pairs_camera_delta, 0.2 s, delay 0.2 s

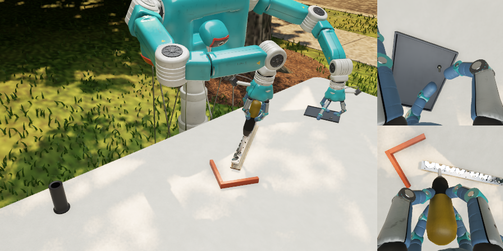R 212 -35 1074, -13 79 60, 81 -27 52, 26, tips 0 -19 123, 21 0 122, 0 21 123, -19 0 123. L 623 -51 1422, 4 87 50, 60 38 -70, 19, tips 0 17 111, 96 0 109, 0 -16 111, -96 0 108. Base. Camera 734, 0 -85 -53

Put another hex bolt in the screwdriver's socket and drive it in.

R: position x=-6 y=-4 z=+3 rotation rx=-1.7 ry=+1.6 rz=-2.5 grip=-15 thumb thumb_x=-1 thumb_y=+24 thumb_z=-14 index index_x=-32 index_y=-6 index_z=-21 middle middle_x=-1 middle_y=-34 middle_z=-23 ring ring_x=+33 ring_y=-6 ring_z=-23 | L: position x=+0 y=+0 z=+0 thumb thumb_x=+0 thumb_y=+0 thumb_z=+0 index index_x=+0 index_y=+0 index_z=-1 middle middle_x=+0 middle_y=+0 middle_z=+0 ring ring_x=+0 ring_y=+0 ring_z=+0 | base forward=+0 left=+0 turn_left=+0.0
